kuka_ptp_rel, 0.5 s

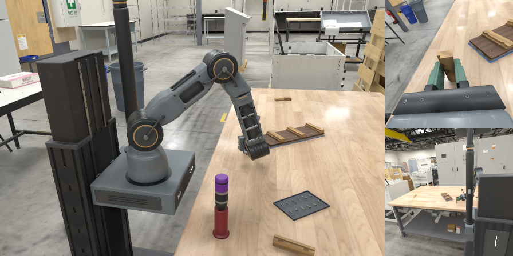R joints -25 46 115 94 73 19, 371 339 71, -25 93 -26, 97 26 0, 24. Torso joints 432. Base. Camera 433 -851 616, -23 90 -38, 97 23 -3

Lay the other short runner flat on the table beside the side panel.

PTP_REL {A1 -2.80, A2 -3.91, A3 -0.39, A4 0.52, A5 -1.32, A6 3.35}
GRIP(0.2)
